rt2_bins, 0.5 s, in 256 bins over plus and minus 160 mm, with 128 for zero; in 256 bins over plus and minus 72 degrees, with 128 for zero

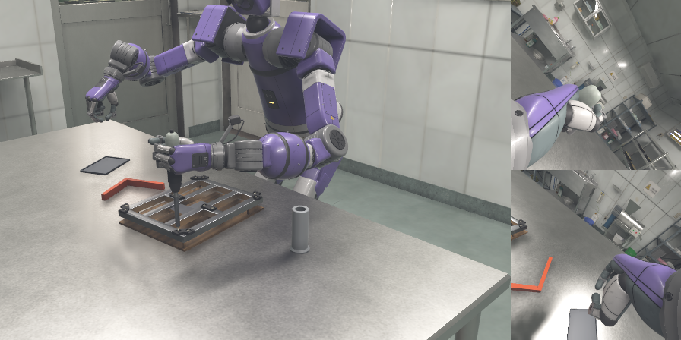R 503 -269 172, 0 0 -100, 100 1 0, 2, tips 17 34 106, 18 59 108, 7 43 74, -10 41 66. L 669 208 241, 32 -95 4, -95 -32 -4, 0, tips 35 -65 102, 20 -39 66, 5 -38 66, -10 -36 60. Base. Camera 1364 1209 636, -67 -65 -35, -69 72 -1

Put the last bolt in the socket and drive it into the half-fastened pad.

0 128 128 128 128 128 128 251 128 128 128 128 128 128 128 128 128 128 128 128 127 128 123 128 128 128 255 128 128 128 128 128 128 129 128 128 128 128 128 128 128 128
